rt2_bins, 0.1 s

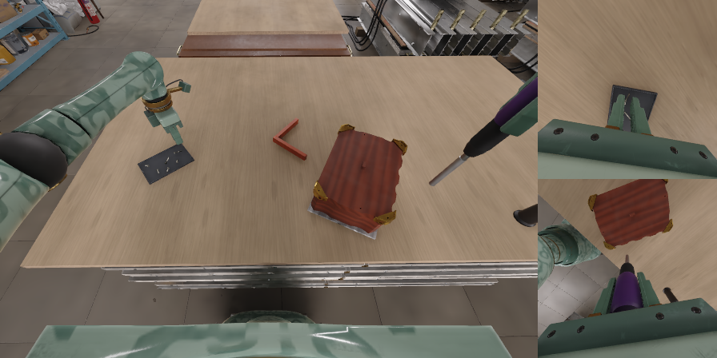R 394 -329 342, 0 0 -100, 86 -50 0, 34. L 638 286 56, 0 0 -100, -80 -60 0, 12. Base. Head 0 56. Camera 169 0 526, 56 0 -83, 0 -100 0

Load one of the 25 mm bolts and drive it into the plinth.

0 128 128 128 128 128 128 198 127 130 124 128 128 117 228 128 128 128 128 128
